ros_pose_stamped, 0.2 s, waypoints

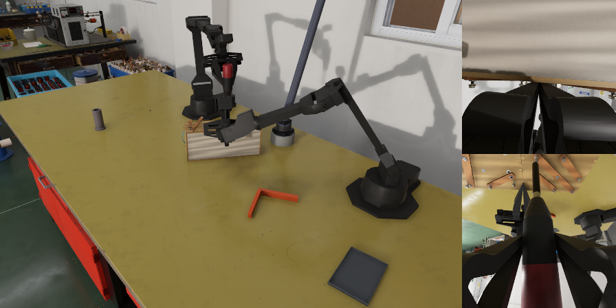R 222 -100 282, 28 68 -68, -92 39 1, 36. L 273 -65 135, -57 -76 -31, 80 -60 -1, 0. Camera 1002 781 664, -58 -64 -50, -74 67 1
right_pose: {position: {x: 0.2219, y: -0.1001, z: 0.2824}, orientation: {x: -0.504, y: 0.765, z: 0.224, w: 0.334}}
right_gripper: {position: 0.0355}
left_pose: {position: {x: 0.2727, y: -0.0652, z: 0.1346}, orientation: {x: 0.723, y: 0.366, z: -0.527, w: 0.257}}
left_gripper: {position: 0.0000}

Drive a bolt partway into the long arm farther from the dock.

right_pose: {position: {x: 0.2219, y: -0.1000, z: 0.2824}, orientation: {x: -0.504, y: 0.764, z: 0.224, w: 0.334}}
right_gripper: {position: 0.0255}
left_pose: {position: {x: 0.2730, y: -0.0651, z: 0.1346}, orientation: {x: 0.723, y: 0.366, z: -0.526, w: 0.258}}
